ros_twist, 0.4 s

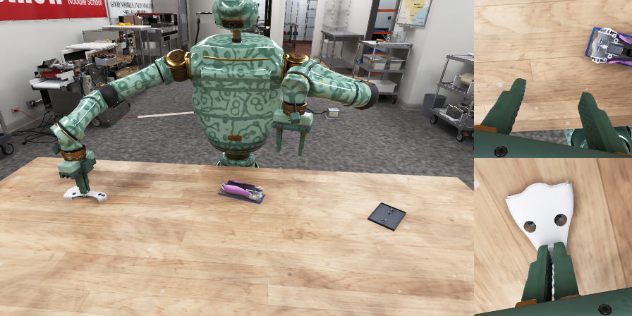R 541 -472 788, 0 1 -100, -99 14 0, 4. L 478 201 938, 1 -1 -100, -29 -96 0, 57. Base. Camera 1311 100 1326, -89 -7 -45, -8 100 1

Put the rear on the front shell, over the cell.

right_twist: {linear: {x: 0.000, y: 0.000, z: 0.000}, angular: {x: 0.00, y: 0.00, z: 0.00}}
right_gripper: {position: 0.000}
left_twist: {linear: {x: -0.002, y: 0.092, z: 0.055}, angular: {x: 0.00, y: 0.00, z: 0.00}}
left_gripper: {position: 0.057}
cmd_vel: {linear: {x: 0.000, y: 0.000}, angular: {z: 0.000}}
